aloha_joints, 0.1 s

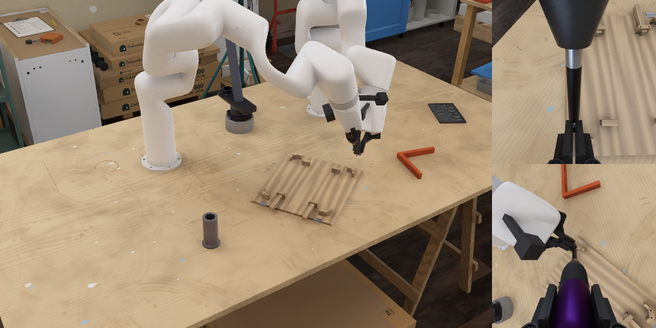R joints -2 26 35 91 22 69 -45, 519 30 240, -29 50 -82, 84 -28 -47, 35. L joints 24 -2 1 148 76 20 -106, 459 136 109, 29 -49 -82, -87 -50 0, 2. Camera 1516 -924 983, -71 45 -54, 53 85 0
[0.416, -0.034, 0.009, 2.575, 1.332, 0.349, -1.849, 0.02, -0.040, 0.460, 0.610, 1.592, 0.382, 1.199, -0.780, 0.39]

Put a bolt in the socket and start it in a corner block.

[0.416, -0.031, 0.010, 2.572, 1.331, 0.349, -1.848, 0.18, -0.041, 0.462, 0.611, 1.590, 0.383, 1.202, -0.780, 0.01]
